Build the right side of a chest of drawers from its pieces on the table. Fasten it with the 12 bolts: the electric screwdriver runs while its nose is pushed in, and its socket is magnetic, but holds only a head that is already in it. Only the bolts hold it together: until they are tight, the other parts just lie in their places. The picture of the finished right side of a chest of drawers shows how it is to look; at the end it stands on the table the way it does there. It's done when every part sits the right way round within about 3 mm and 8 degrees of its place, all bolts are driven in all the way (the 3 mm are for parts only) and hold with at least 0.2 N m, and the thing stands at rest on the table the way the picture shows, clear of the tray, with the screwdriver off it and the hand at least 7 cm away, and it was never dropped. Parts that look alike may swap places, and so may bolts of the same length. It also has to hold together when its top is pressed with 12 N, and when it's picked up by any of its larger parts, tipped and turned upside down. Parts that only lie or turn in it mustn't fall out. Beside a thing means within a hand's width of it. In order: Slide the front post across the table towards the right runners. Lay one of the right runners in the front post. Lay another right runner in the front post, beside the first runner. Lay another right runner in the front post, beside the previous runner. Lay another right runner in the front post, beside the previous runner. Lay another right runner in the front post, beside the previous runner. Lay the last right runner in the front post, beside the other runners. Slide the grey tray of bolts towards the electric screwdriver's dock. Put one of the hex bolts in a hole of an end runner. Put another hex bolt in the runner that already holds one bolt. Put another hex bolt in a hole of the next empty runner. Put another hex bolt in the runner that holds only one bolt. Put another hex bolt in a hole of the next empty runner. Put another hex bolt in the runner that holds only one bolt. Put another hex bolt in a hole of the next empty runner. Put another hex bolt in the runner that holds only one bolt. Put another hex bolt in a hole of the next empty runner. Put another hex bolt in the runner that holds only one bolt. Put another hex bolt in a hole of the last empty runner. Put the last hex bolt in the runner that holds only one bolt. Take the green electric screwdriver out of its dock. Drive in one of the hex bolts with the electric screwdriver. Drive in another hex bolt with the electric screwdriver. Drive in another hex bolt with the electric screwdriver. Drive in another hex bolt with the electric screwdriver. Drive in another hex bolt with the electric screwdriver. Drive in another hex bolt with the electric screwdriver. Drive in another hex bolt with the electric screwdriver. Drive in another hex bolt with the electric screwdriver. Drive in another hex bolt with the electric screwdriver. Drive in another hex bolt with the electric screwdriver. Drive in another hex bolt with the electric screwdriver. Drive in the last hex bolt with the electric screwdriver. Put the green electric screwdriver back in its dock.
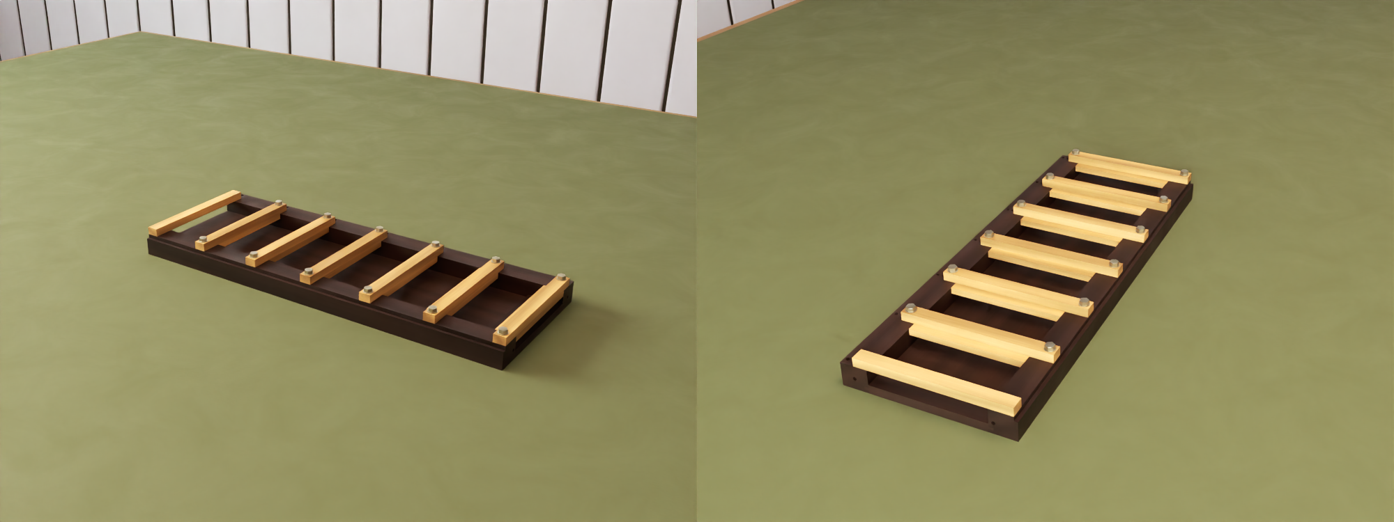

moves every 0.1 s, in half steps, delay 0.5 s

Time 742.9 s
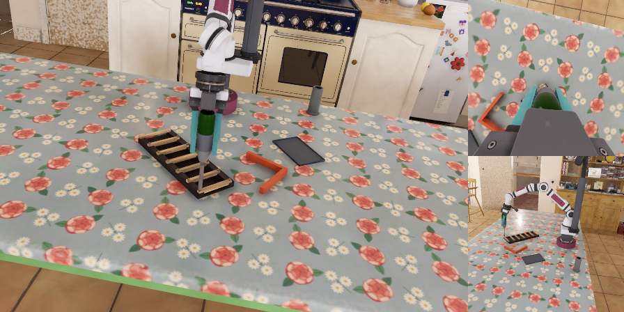C531 R498626463499597477400500503037

hold
hold
hold
hold
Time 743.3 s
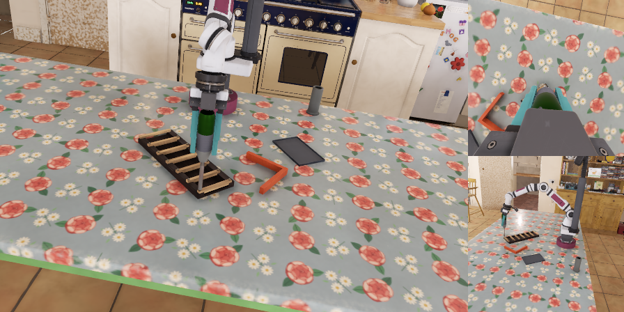C531 R498626463499597477400500503037

R500506500
R500512500
R500516500
R500516500
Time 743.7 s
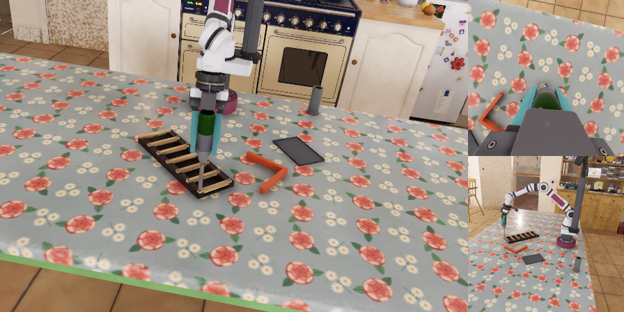C531 R498626463499597477400500503037

R500518500
R500520500
hold
R500522500
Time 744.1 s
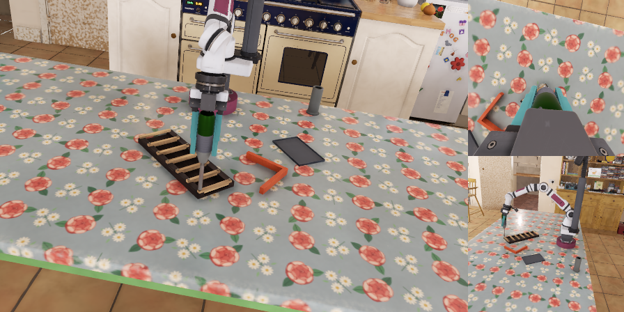C531 R498627463499597477400500503037

hold
hold
hold
hold
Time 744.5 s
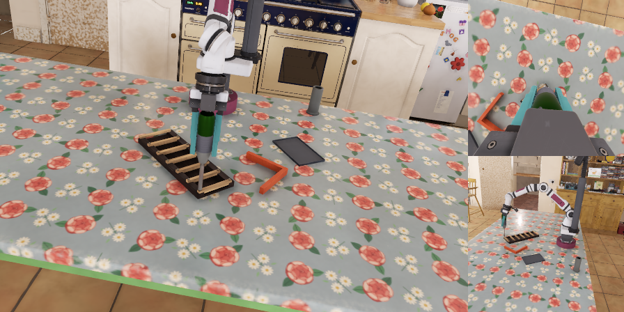C531 R498627463499597477400500503037

R500522500
hold
hold
R500522500
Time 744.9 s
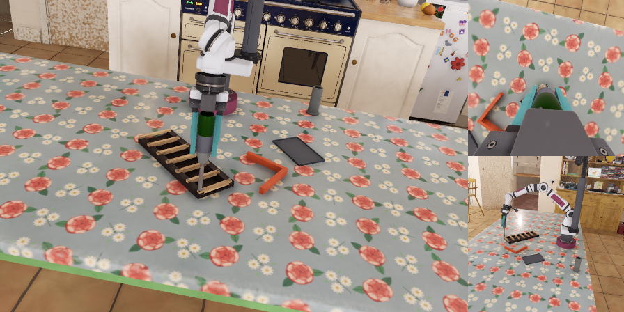C531 R498627463499597477400500503037

hold
hold
R500522500
hold
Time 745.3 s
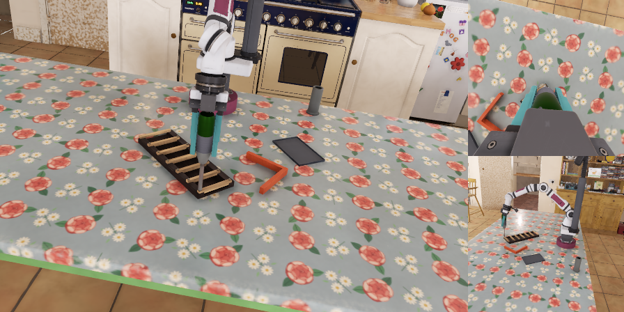C531 R498628463499597477400500503037

hold
R500522500
hold
hold
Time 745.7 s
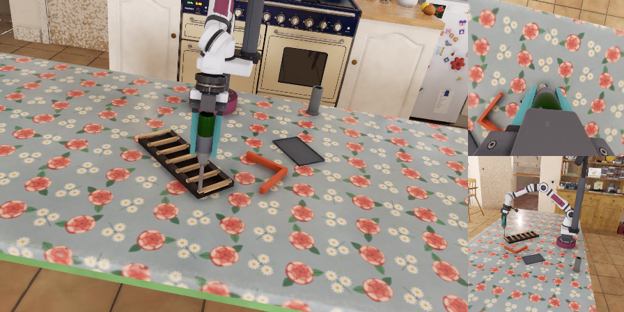C531 R498628463499597477400500503037

R500524500
hold
hold
R499522502
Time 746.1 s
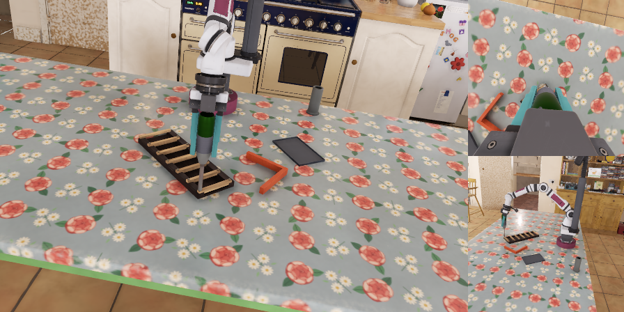C531 R498628463499597477400500503037

R499522502500502500500
hold
R500522500
hold
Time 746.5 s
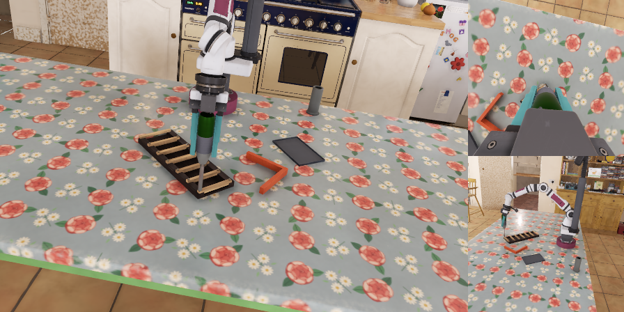C531 R498628463499597477400500502037

hold
hold
hold
hold
